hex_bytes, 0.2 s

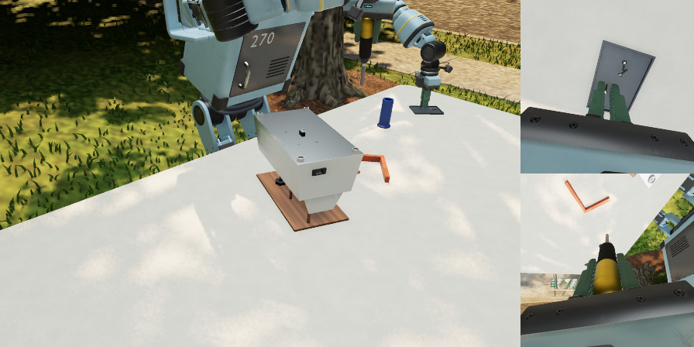R 261 223 1045, 16 86 48, -95 0 31, 31. L 665 596 1586, 5 100 0, 7 0 -100, 9. Base. Camera 620, 1 51 86, 100 -1 0

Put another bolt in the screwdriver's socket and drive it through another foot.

800800800800800800FFC8127F782A800800800E96800800800
